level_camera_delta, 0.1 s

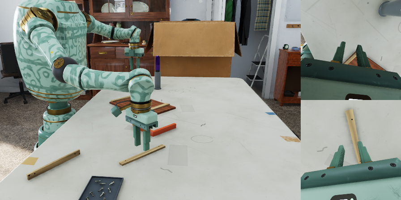R -32 406 797, 1 100 0, -65 0 76, 35. L -99 306 1631, 0 100 0, 93 0 -38, 30. Base. Camera 458, 0 30 95, 100 1 0

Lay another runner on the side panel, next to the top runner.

R495513506500500500497 B500500500
